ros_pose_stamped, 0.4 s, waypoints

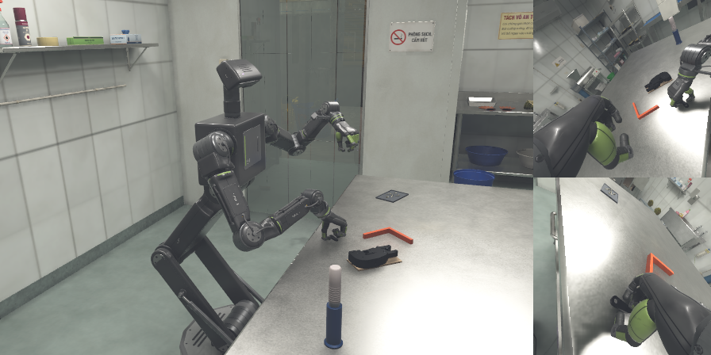R 411 48 -4, 0 -1 -100, 70 71 0, 13, tips 17 27 106, 17 67 107, 7 43 74, -10 40 66, -21 39 59. L 402 299 284, 16 -14 -98, -75 63 -21, 11, tips 18 -28 106, 18 -66 108, 6 -43 74, -10 -40 66, -22 -39 59. Base. Camera 762 -1513 749, -36 89 -30, 93 37 -2
right_pose: {position: {x: 0.4106, y: 0.0477, z: -0.0040}, orientation: {x: 0.379, y: 0.925, z: -0.002, w: 0.002}}
right_gripper: {position: 0.0131}
right_thumb: {thumb_x: 0.0173, thumb_y: 0.0271, thumb_z: 0.1062}
right_index: {index_x: 0.0172, index_y: 0.0674, index_z: 0.1073}
right_middle: {middle_x: 0.0066, middle_y: 0.0430, middle_z: 0.0745}
right_ring: {ring_x: -0.0099, ring_y: 0.0401, ring_z: 0.0662}
right_little: {little_x: -0.0212, little_y: 0.0390, little_z: 0.0595}
left_pose: {position: {x: 0.4022, y: 0.2989, z: 0.2837}, orientation: {x: -0.421, y: 0.901, z: -0.098, w: 0.045}}
left_gripper: {position: 0.0113}
left_thumb: {thumb_x: 0.0179, thumb_y: -0.0284, thumb_z: 0.1058}
left_index: {index_x: 0.0176, index_y: -0.0661, index_z: 0.1076}
left_middle: {middle_x: 0.0064, middle_y: -0.0434, middle_z: 0.0740}
left_ring: {ring_x: -0.0099, ring_y: -0.0403, ring_z: 0.0657}
left_little: {little_x: -0.0216, little_y: -0.0394, little_z: 0.0593}
base: {forward: 0.0000, left: 0.0000, turn_left: 0.000}

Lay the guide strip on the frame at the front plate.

right_pose: {position: {x: 0.4103, y: 0.0473, z: -0.0073}, orientation: {x: 0.379, y: 0.925, z: -0.002, w: 0.002}}
right_gripper: {position: 0.0132}
right_thumb: {thumb_x: 0.0172, thumb_y: 0.0269, thumb_z: 0.1063}
right_index: {index_x: 0.0169, index_y: 0.0674, index_z: 0.1073}
right_middle: {middle_x: 0.0066, middle_y: 0.0431, middle_z: 0.0746}
right_ring: {ring_x: -0.0099, ring_y: 0.0401, ring_z: 0.0665}
right_little: {little_x: -0.0213, little_y: 0.0391, little_z: 0.0596}
left_pose: {position: {x: 0.4020, y: 0.2988, z: 0.2837}, orientation: {x: -0.421, y: 0.901, z: -0.098, w: 0.045}}
left_gripper: {position: 0.0111}
left_thumb: {thumb_x: 0.0179, thumb_y: -0.0290, thumb_z: 0.1059}
left_index: {index_x: 0.0175, index_y: -0.0664, index_z: 0.1076}
left_middle: {middle_x: 0.0064, middle_y: -0.0434, middle_z: 0.0742}
left_ring: {ring_x: -0.0099, ring_y: -0.0404, ring_z: 0.0654}
left_little: {little_x: -0.0215, little_y: -0.0394, little_z: 0.0594}
base: {forward: 0.0000, left: -0.0002, turn_left: 0.000}
